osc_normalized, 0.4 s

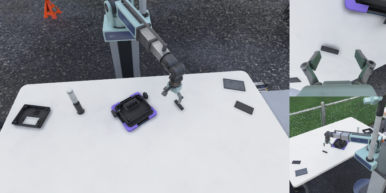R 627 300 88, 4 1 -100, -73 -68 -3, 95. Base. Camera 1258 71 949, -61 5 -79, 9 100 0

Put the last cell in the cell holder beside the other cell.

[0.007, 0.234, -0.227, -0.024, 0.050, -0.339, -0.90, 0.000, 0.000, 0.000]
